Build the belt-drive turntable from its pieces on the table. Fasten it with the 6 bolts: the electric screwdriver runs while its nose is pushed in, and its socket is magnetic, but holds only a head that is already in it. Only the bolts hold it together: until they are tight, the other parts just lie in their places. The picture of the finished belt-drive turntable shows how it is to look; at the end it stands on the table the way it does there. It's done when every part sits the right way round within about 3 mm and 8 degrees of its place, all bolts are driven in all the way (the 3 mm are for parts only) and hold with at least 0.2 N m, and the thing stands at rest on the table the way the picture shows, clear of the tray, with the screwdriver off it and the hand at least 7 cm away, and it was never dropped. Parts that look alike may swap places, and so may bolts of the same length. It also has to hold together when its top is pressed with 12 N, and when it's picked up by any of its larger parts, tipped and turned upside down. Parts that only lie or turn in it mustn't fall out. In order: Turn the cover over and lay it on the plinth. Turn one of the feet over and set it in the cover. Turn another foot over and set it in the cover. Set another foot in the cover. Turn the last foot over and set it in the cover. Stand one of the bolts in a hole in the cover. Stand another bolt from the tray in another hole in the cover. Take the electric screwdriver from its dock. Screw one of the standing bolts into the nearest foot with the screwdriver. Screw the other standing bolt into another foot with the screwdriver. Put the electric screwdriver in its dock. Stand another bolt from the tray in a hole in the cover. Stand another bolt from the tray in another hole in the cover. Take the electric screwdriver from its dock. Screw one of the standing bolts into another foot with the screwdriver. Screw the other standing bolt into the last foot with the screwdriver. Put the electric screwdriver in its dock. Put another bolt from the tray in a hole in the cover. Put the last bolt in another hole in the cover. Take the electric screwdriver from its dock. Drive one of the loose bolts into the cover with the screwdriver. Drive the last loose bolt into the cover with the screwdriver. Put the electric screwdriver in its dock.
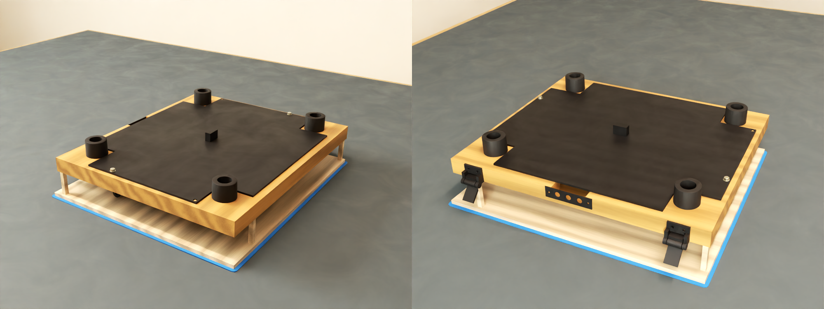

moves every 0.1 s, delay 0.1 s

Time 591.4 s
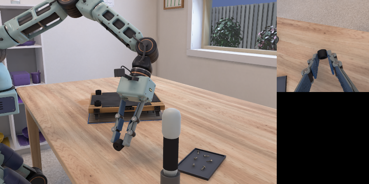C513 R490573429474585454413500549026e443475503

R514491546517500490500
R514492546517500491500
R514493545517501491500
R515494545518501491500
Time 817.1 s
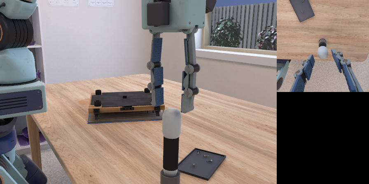C513 R517528368501600499574498433054e457426424

R508499518500495500472
R511505525500493501500
R513508530500492501500
R514512535500490500500
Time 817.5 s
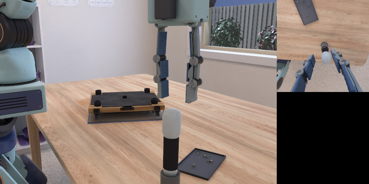C513 R521527376501600498579498439043e457425427

R515515538500489500500
R517519540500489500500
R519524540500489500500
R517529537500490500500
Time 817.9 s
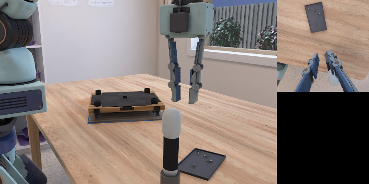C513 R527533392501600498588499452026e459425432

R513534534500491500500
R510540528500493500500
R510545521501494500500
R508546514501495499500
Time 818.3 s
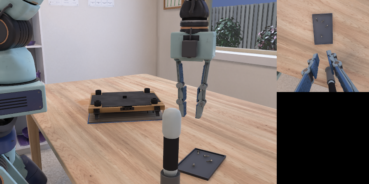C513 R534548407500600498594499465026e466430436

R505546509500497499500
R503541506500498499500e519520502
R503536505
R502531503
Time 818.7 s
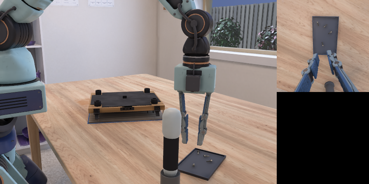C513 R536568412500600499595499470026e476440436

R501526501
R500519500
R500513500
R500506500500499500500
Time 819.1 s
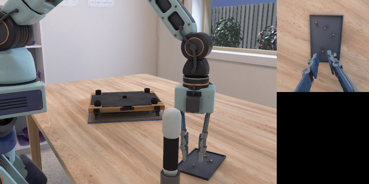C513 R537580413501600499595499470026e481446435

R500502500
hold
hold
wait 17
R500500500500500500485
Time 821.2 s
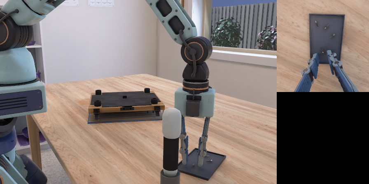C513 R537581413501600499596499471026e482447435

R501501499
R501503499
R501504500
R501504501
